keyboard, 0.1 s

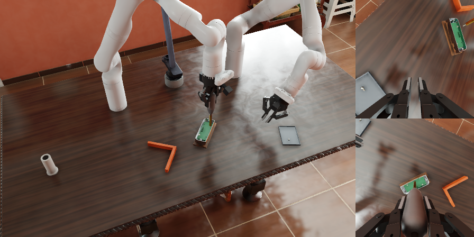R 99 905 1016, 0 100 0, -73 0 -68, 35. L 351 1035 1041, -44 90 -9, -75 -31 59, 13. Camera 1132, -3 70 71, 100 4 0

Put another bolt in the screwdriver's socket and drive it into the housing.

R> a6 f6 s4 x10 L> d14 s7 i4 q3 l4 x4
